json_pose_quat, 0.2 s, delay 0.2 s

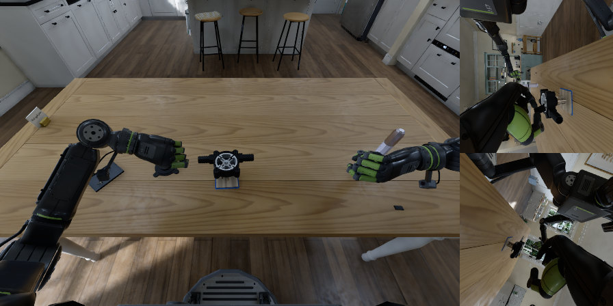R 417 -333 191, 64 69 -33, -74 68 -1, 10, tips 18 29 106, 18 64 108, 6 43 74, -10 41 66, -21 39 59. L 451 141 161, 54 -49 -69, 58 81 -12, 3, tips 18 -34 106, 18 -60 108, 7 -45 63, -10 -43 56, -22 -42 51. Base. Head 0 50. Camera 98 -1 602, 64 0 -77, 0 -100 0
{"right": {"position": [0.417, -0.333, 0.191], "rotation": [0.531, -0.332, 0.746, 0.227], "gripper": 0.010, "thumb": [0.018, 0.029, 0.106], "index": [0.018, 0.064, 0.108], "middle": [0.006, 0.043, 0.074], "ring": [-0.010, 0.041, 0.066], "little": [-0.021, 0.039, 0.059]}, "left": {"position": [0.451, 0.141, 0.161], "rotation": [0.357, 0.260, 0.880, -0.172], "gripper": 0.003, "thumb": [0.018, -0.034, 0.106], "index": [0.018, -0.060, 0.108], "middle": [0.007, -0.045, 0.063], "ring": [-0.010, -0.043, 0.056], "little": [-0.022, -0.042, 0.051]}, "base": [0.000, 0.000, 0.000], "head": [0.000, 0.871]}

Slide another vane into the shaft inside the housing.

{"right": {"gripper": 0.009, "little": [-0.021, 0.040, 0.059]}, "left": {"position": [0.480, 0.061, 0.170], "rotation": [0.471, 0.302, 0.804, -0.200], "gripper": 0.000, "thumb": [0.018, -0.039, 0.104], "index": [0.019, -0.056, 0.106], "little": [-0.021, -0.041, 0.052]}}
